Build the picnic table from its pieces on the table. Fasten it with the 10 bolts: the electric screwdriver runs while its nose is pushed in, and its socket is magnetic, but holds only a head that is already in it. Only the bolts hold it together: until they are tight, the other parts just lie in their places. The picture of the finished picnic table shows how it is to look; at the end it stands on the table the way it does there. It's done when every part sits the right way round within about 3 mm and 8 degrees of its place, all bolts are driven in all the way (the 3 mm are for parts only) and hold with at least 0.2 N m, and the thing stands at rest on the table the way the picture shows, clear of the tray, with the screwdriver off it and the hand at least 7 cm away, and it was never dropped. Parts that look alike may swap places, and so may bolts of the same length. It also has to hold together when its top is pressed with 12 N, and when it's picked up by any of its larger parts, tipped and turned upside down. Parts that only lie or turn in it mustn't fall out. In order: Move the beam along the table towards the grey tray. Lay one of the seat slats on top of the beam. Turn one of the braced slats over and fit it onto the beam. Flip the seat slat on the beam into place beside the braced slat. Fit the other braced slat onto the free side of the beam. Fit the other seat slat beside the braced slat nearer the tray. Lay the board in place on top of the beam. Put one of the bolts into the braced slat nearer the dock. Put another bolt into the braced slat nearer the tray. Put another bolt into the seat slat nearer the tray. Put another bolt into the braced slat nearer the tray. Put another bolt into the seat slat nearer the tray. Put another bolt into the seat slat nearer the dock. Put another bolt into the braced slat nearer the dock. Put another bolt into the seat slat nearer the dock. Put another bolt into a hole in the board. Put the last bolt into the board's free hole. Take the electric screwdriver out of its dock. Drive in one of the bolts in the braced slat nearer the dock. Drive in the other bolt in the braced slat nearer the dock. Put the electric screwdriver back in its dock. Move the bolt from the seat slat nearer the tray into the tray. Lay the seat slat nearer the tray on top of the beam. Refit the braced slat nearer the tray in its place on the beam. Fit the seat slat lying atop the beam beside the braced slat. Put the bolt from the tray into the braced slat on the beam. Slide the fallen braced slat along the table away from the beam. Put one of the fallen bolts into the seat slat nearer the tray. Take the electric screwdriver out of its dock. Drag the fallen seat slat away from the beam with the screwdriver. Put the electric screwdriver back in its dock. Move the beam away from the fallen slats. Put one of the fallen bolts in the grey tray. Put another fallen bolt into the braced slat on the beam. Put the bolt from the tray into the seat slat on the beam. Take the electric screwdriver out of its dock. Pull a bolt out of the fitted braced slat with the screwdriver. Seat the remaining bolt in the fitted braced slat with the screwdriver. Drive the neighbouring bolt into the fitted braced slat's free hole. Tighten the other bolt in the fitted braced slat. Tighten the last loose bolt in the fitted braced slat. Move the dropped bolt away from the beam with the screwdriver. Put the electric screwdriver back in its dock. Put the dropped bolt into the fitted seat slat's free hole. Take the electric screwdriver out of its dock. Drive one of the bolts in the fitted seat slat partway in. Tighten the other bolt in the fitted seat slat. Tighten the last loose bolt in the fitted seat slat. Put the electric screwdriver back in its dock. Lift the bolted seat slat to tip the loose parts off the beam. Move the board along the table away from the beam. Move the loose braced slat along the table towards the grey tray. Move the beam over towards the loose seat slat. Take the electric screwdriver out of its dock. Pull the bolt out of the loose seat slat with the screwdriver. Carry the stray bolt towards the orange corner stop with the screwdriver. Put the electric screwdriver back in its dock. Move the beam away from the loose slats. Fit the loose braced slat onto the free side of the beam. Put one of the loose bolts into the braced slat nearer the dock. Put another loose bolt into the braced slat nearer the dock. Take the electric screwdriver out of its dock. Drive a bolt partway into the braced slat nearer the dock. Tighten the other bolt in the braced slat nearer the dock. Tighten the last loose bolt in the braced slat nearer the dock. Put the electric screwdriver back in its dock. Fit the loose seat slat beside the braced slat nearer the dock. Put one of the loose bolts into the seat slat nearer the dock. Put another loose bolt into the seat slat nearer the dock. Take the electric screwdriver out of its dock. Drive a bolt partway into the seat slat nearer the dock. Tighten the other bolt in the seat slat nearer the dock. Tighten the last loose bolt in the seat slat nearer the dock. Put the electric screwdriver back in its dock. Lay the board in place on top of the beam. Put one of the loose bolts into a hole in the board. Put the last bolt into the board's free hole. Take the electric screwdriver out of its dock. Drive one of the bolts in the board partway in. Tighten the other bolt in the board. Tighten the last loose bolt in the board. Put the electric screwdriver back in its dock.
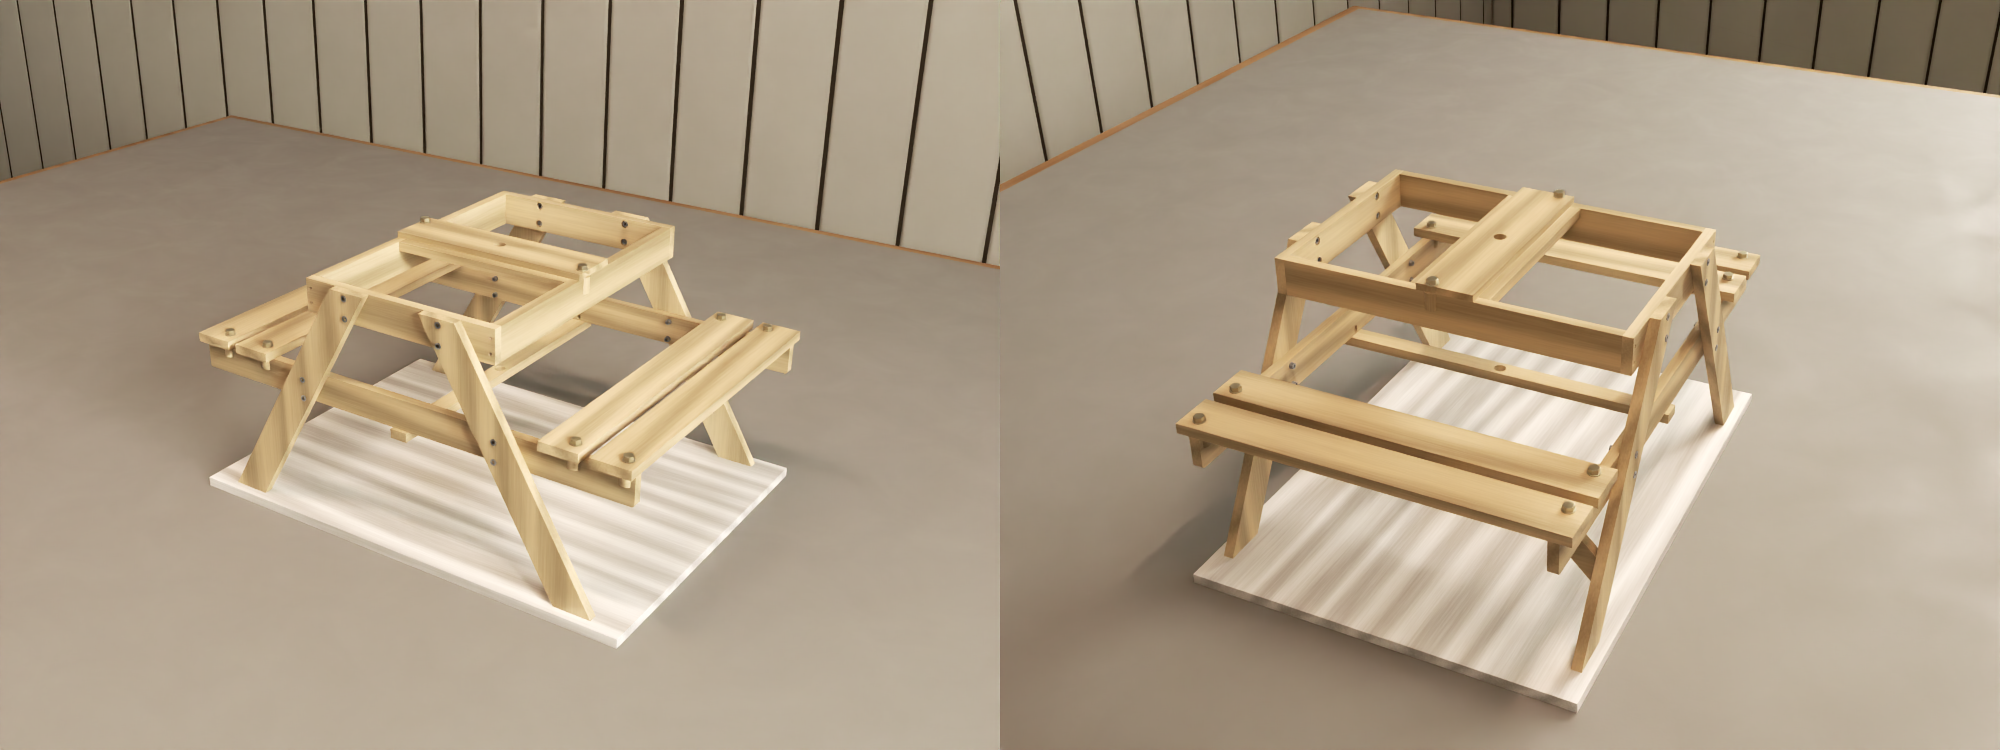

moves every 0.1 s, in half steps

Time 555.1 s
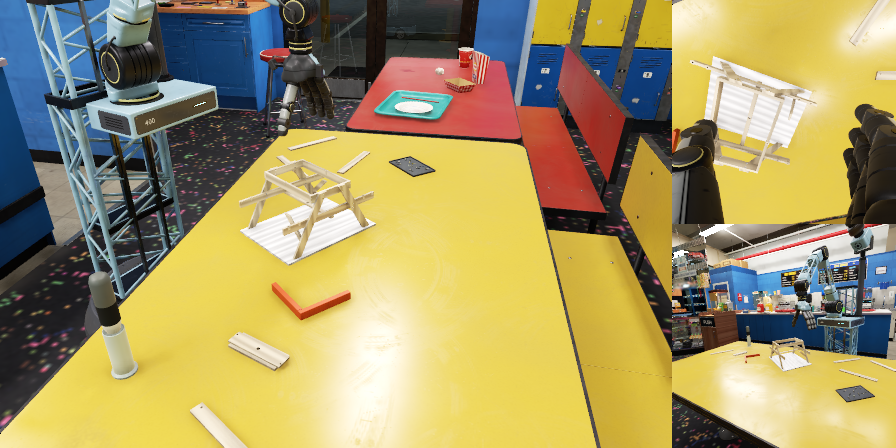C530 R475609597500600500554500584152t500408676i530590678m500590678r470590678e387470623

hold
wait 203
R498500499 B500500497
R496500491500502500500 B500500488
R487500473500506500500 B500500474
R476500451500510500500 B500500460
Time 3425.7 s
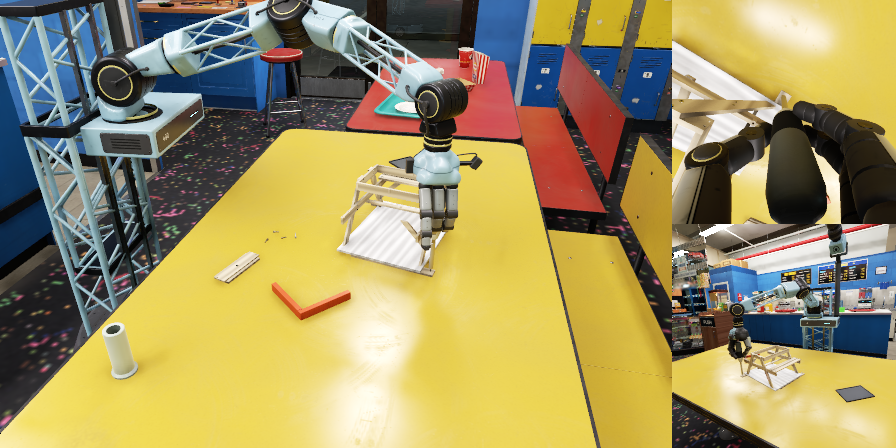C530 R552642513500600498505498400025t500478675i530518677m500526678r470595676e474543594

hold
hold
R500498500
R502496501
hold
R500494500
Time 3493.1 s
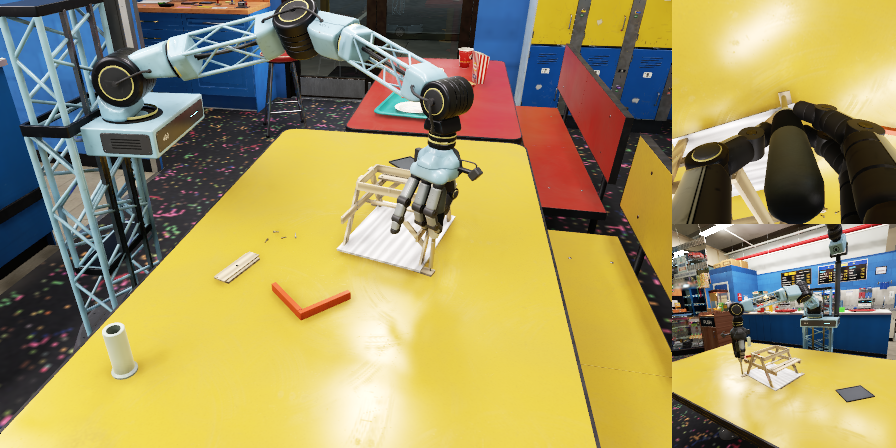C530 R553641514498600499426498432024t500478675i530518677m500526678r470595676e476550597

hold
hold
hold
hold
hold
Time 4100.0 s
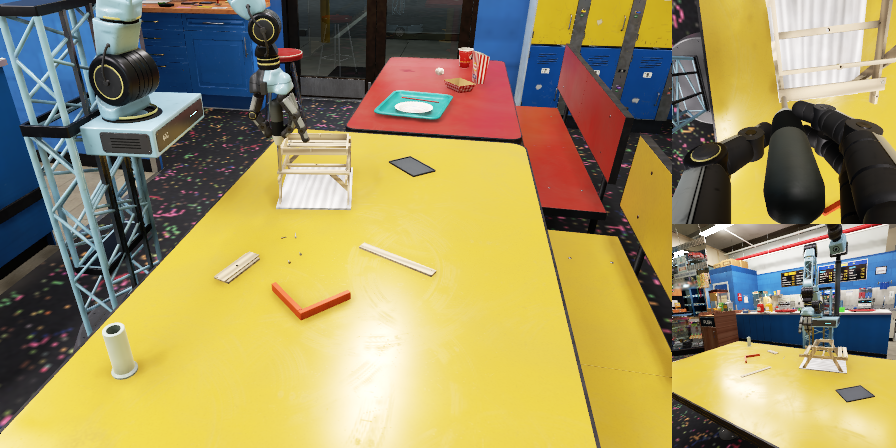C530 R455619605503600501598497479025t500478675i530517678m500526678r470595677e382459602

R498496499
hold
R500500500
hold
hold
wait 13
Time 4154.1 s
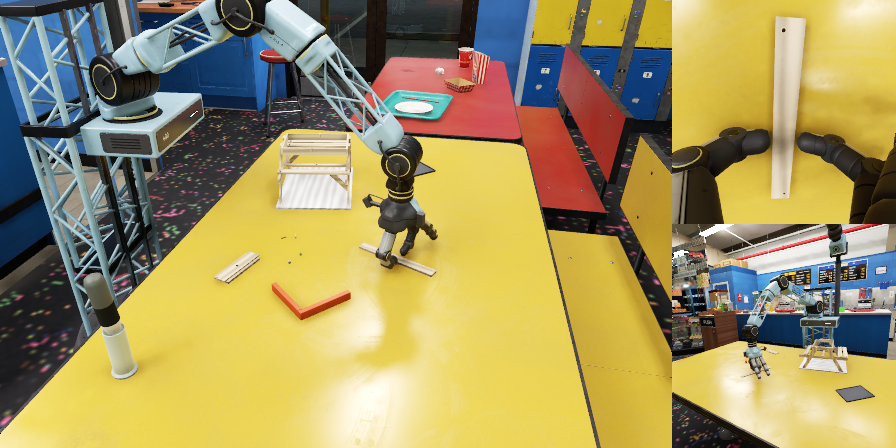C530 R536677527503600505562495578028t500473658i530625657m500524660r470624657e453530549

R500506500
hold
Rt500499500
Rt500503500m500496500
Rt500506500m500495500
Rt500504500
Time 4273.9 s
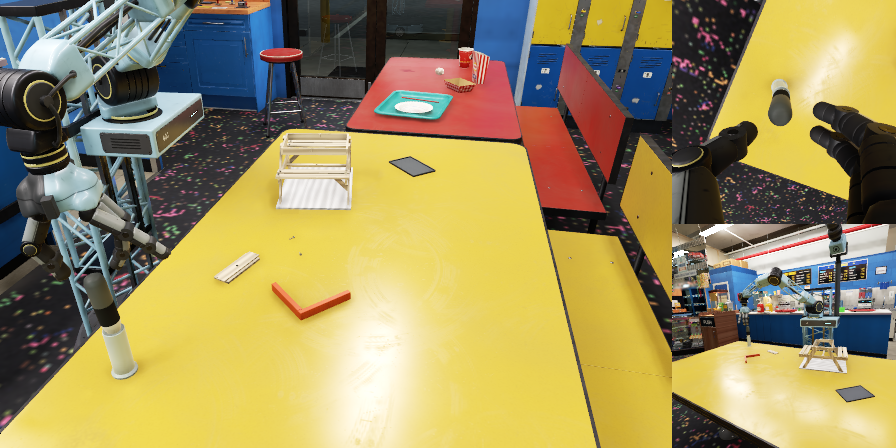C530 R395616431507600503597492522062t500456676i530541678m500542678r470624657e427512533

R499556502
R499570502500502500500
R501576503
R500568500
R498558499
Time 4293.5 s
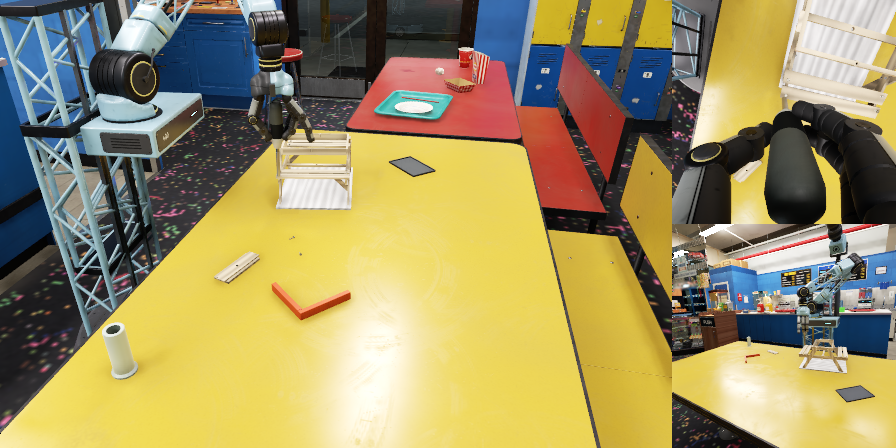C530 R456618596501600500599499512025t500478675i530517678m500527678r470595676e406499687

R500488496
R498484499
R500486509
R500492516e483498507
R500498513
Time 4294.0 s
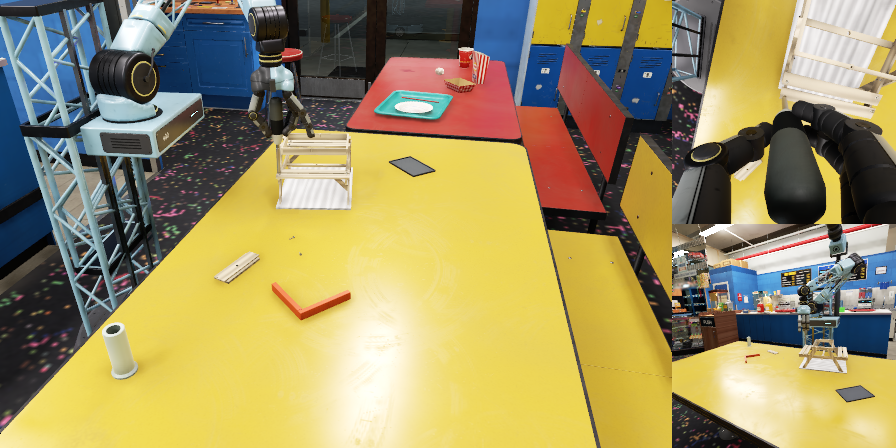C530 R456616597501600500599499512025t500478675i530517678m500527678r470595676e403498688

hold
R500498500
hold
hold
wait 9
R498496495501500498500
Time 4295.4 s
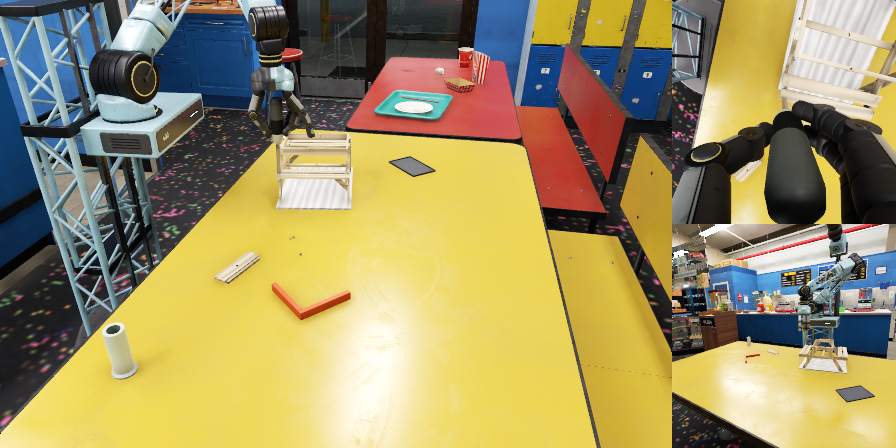C530 R456616598501600500599499512025t500478675i530517678m500527678r470595676e403498688

R494496490502500496500
R493496487504500497500
R495496488504500497500
R498498492
hold
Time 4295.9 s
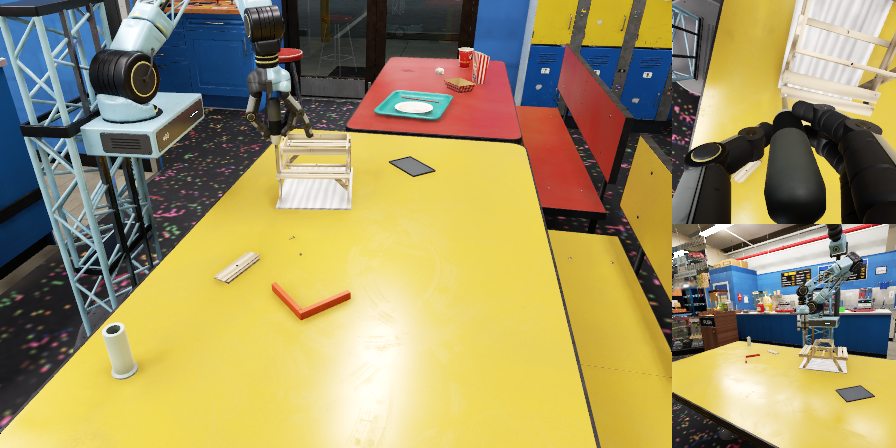C530 R455616595503600503599497512025t500478675i530517678m500527678r470595676e404496685

hold
hold
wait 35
R499498502
R500498504
R502498508
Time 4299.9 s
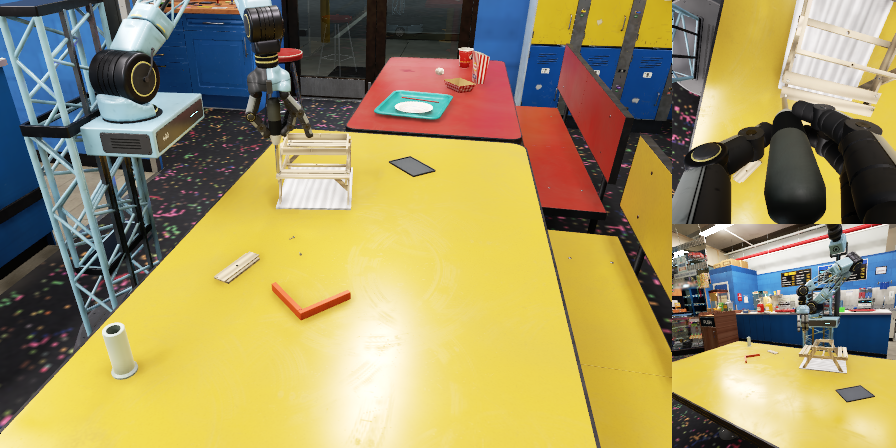C530 R455616596503600502599497512025t500478675i530517678m500527678r470595676e403496685

R502498508
R501498507
hold
hold
hold
R500498500
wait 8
R500498500
R502500501
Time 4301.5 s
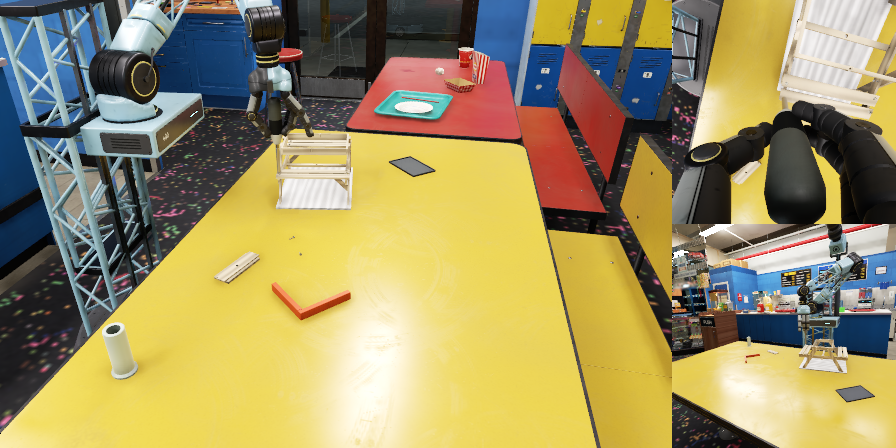C530 R455616597503600503599497512025t500478675i530517678m500527678r470595676e403496686

hold
hold
hold
hold
hold
hold
hold
hold
hold
hold
hold
hold
hold
R499498497
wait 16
R500500500
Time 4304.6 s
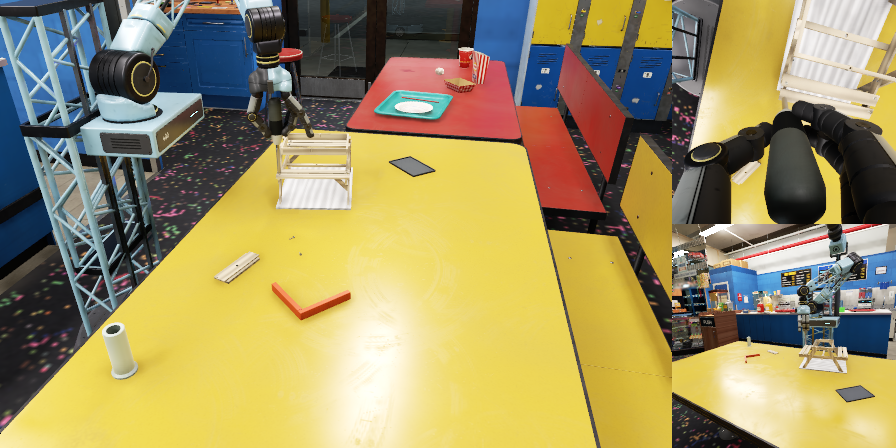C530 R456616597503600503599497512025t500478675i530517678m500527678r470595676e403496686

R500502500
R498504499
R498502499
R498502499
R498500499500508500500
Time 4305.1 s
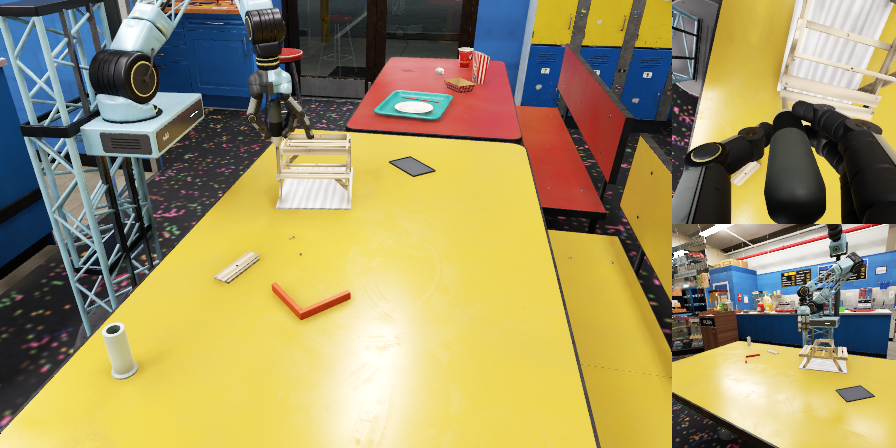C530 R455618597503600503599497512025t500478675i530517678m500527678r470595676e404497686

R498500499500524500500
R497500501500534500500
R496500503500536500500e505522521
R497500501500536500500
R497500501500536500500
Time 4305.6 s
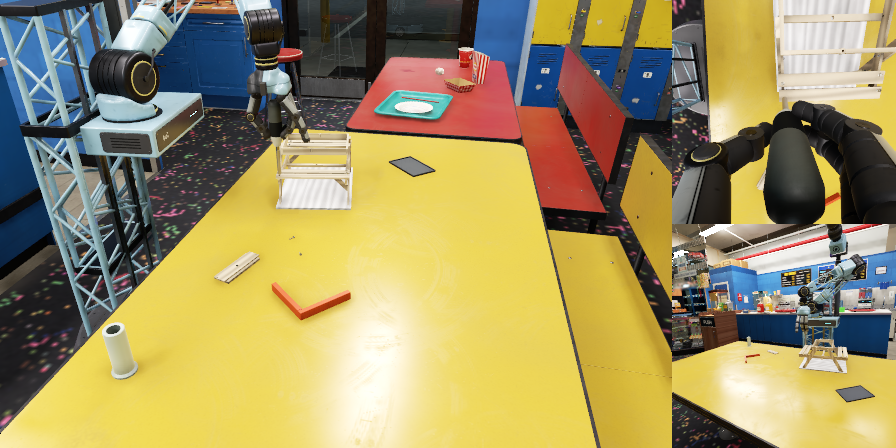C530 R455618597504600501599497484025t500478675i530517678m500527678r470595676e405502691

R499498502500536500500
R498498504500536500500
hold
R500498500500490500500
R502498496500470500500
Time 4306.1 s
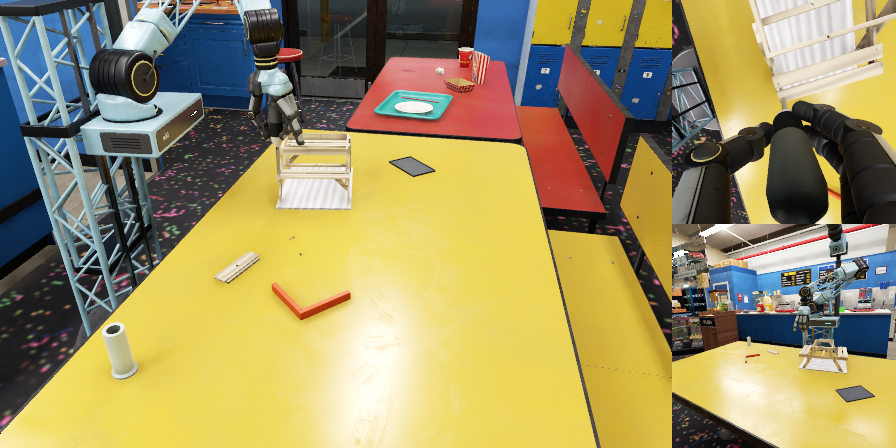C530 R455618598504600500594497465025t500478675i530517678m500527678r470595676e406507695

R502498496500464500500
R504498497501462498500
R504498497501462498500e493466471
R504498497500464500500
R503498499500464500500
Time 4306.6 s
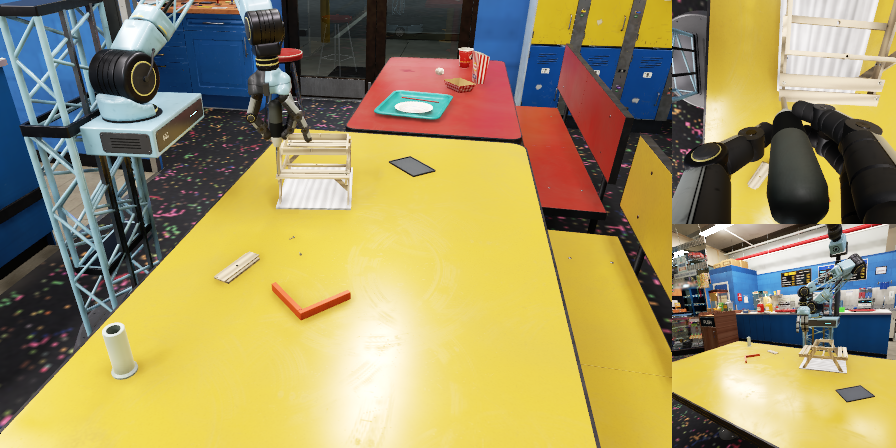C530 R455618597503600502600497499025t500478675i530517678m500527678r470595676e405499688

R502498501500464500500
R503496499501464498500
R503496499501464498500
R503498499500464500500e492472473
R503498499500464500500
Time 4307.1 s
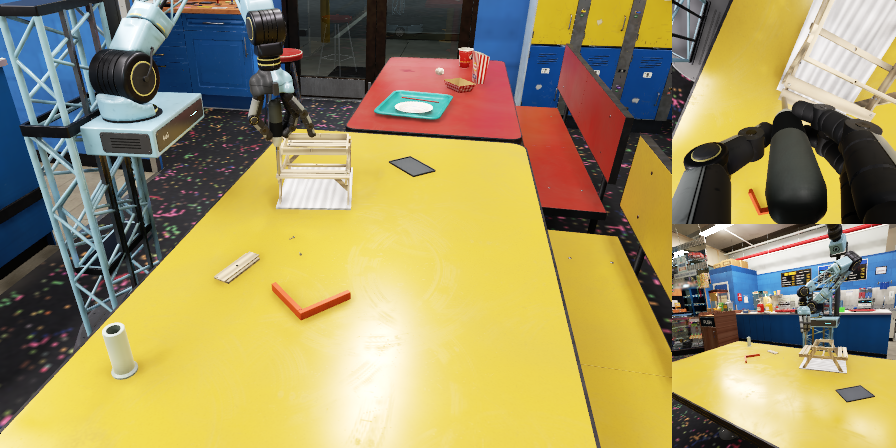C530 R456618597502600503595497530025t500478675i530517678m500527678r470595676e403493682

R503498499500464500500
R504498500500464500500
R504498500500464500500
hold
R498500499500510500500
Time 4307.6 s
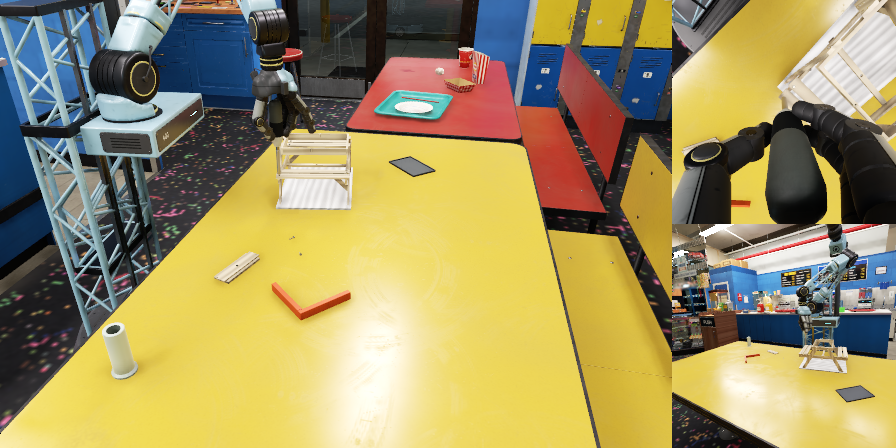C530 R457618597501600503580497560025t500478675i530517678m500527678r470595676e402488677

R496500500500530500500
R497498501500536500500
R496498500500538500500e502520522
R496498500500538500500
R496498500500538500500
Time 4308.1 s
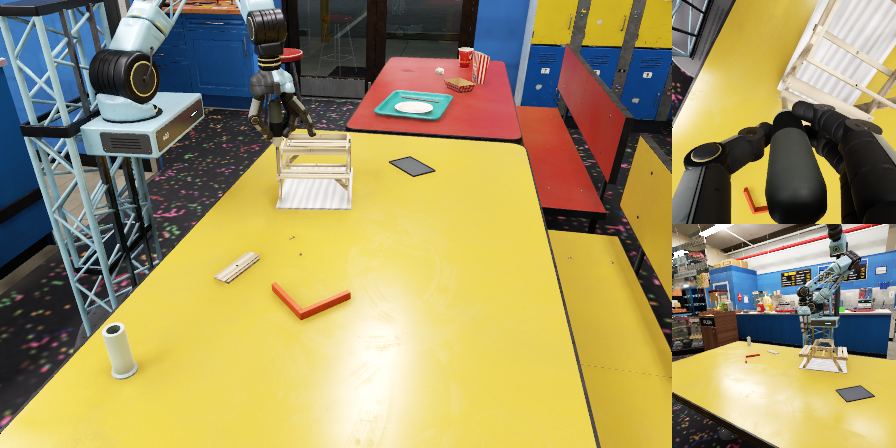C530 R456618597502600503595497531025t500478675i530517678m500527678r470595676e403493683

R496498500500536500500
R497500501500528500500
R498498499
hold
hold
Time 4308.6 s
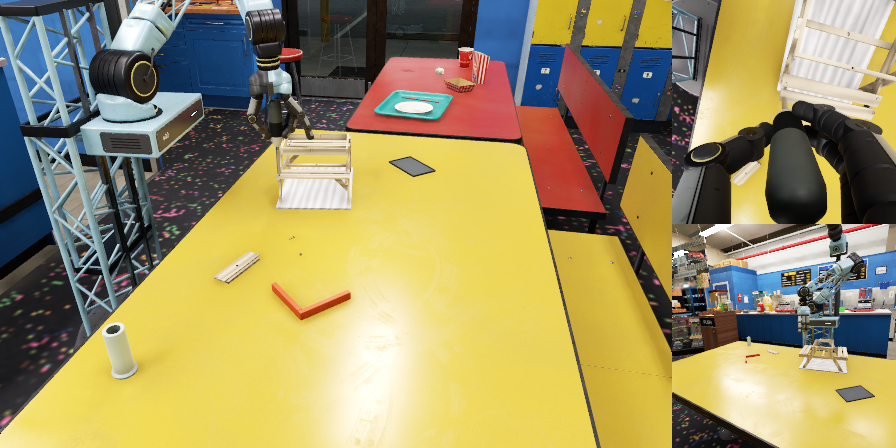C530 R456618597503600502599497512025t500478675i530517678m500527678r470595676e404497686

hold
hold
hold
hold
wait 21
R500496500
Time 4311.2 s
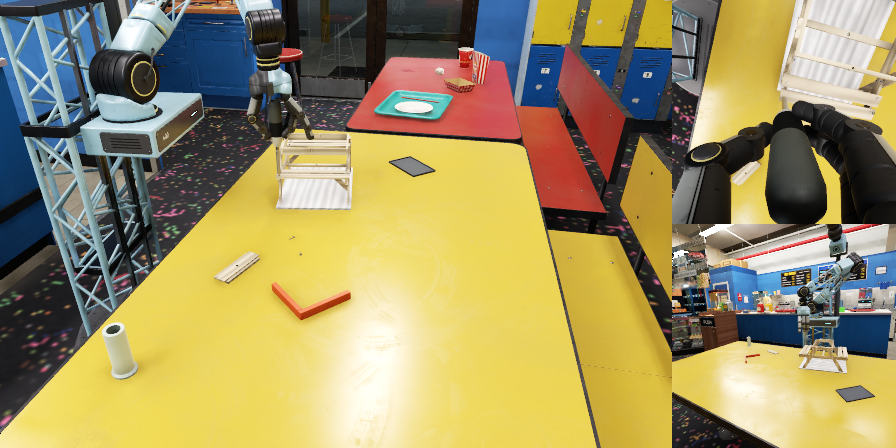C530 R455618597503600502599497512025t500478675i530517678m500527678r470595676e404497686

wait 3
Rm500479493
hold
hold
R499498497
R497498496
hold
hold
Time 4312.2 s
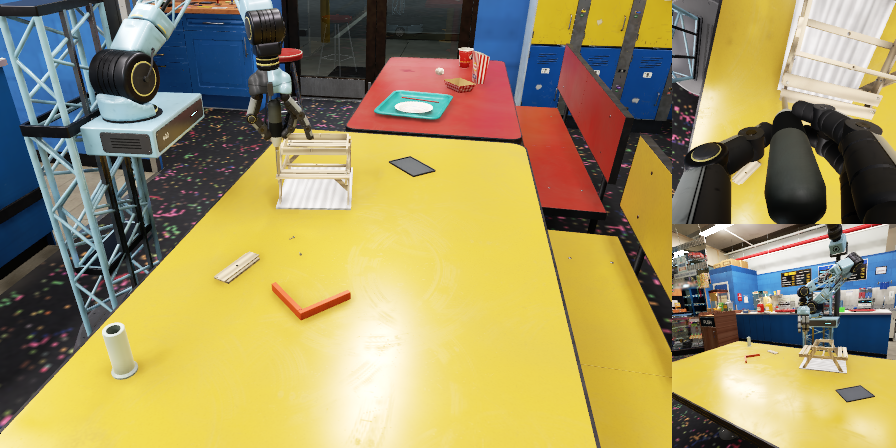C530 R455618597503600502599497512025t500478675i530517678m500527678r470595676e404497686

hold
hold
hold
hold
hold
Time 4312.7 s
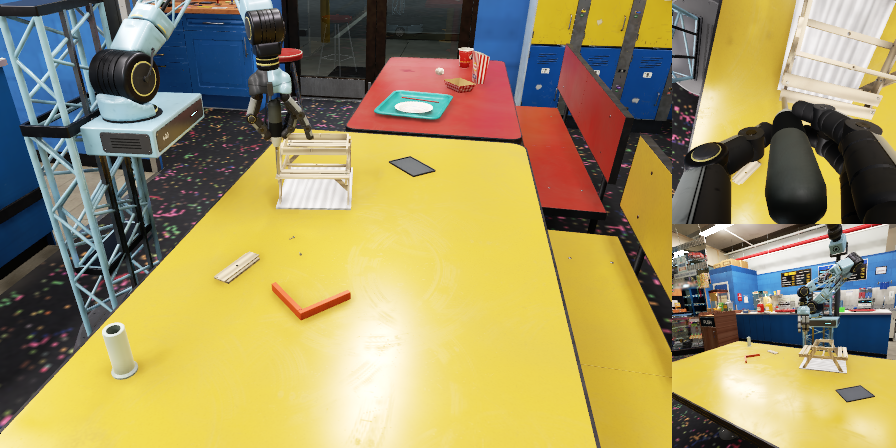C530 R455618597503600502599497512025t500478675i530517678m500527678r470595676e404497686

hold
hold
hold
Rt500523490
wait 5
R498500499
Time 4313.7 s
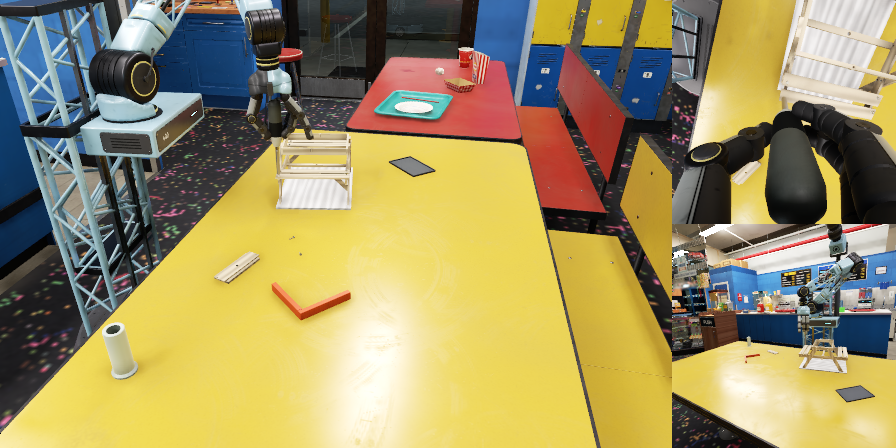C530 R455618597503600502599497512025t500478675i530517678m500527678r470595676e404497686

hold
hold
R500500500
hold
hold
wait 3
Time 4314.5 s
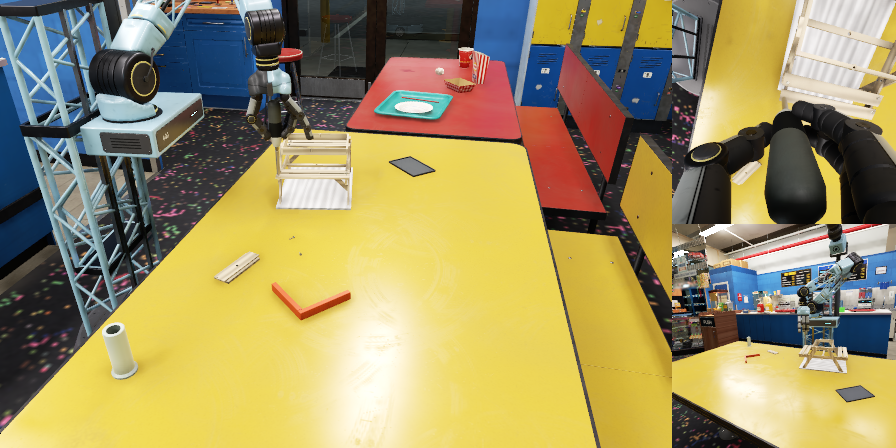C530 R455618597503600502599497512025t500478675i530517678m500527678r470595676e404497686

hold
hold
hold
hold
hold
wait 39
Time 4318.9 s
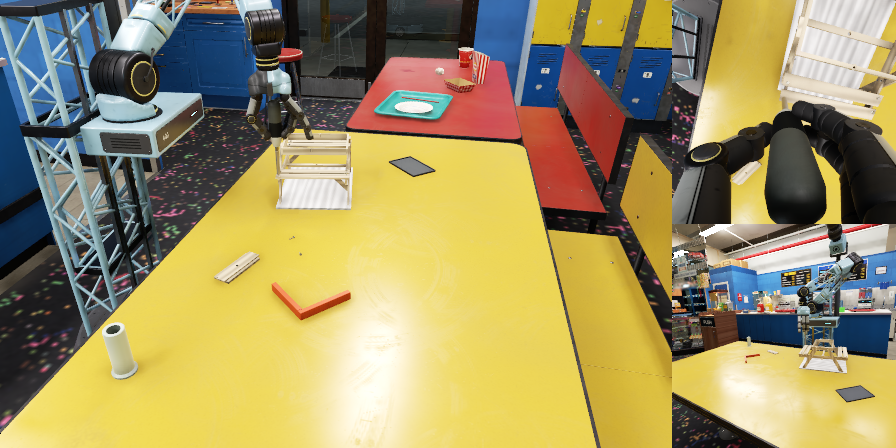C530 R455618597503600502599497512025t500478675i530517678m500527678r470595676e404497686

R500496500
R500494500
hold
hold
hold
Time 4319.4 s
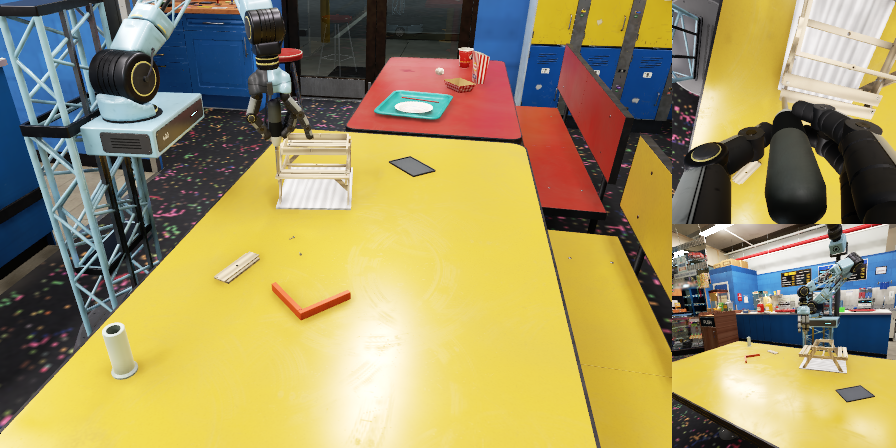C530 R455617597503600502599497512025t500478675i530517678m500527678r470595676e404497686

hold
hold
hold
R499498502
hold
hold
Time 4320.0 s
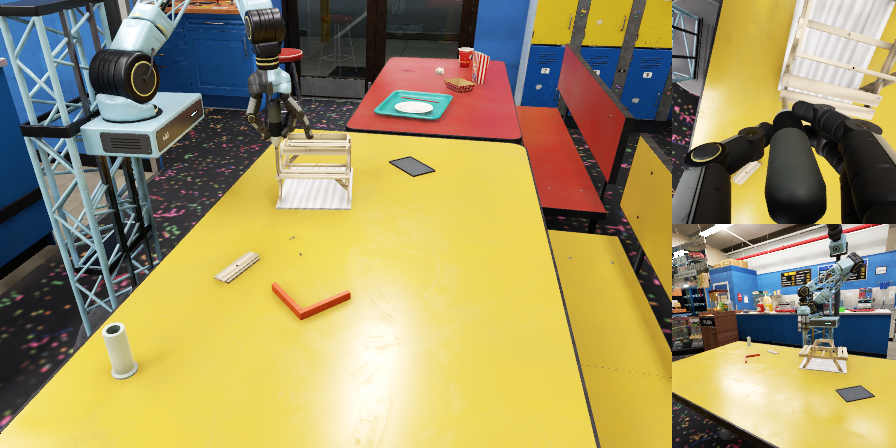C530 R455617597503600502599497512025t500478675i530517678m500527678r470595676e403497687

hold
hold
hold
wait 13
R500500500
hold
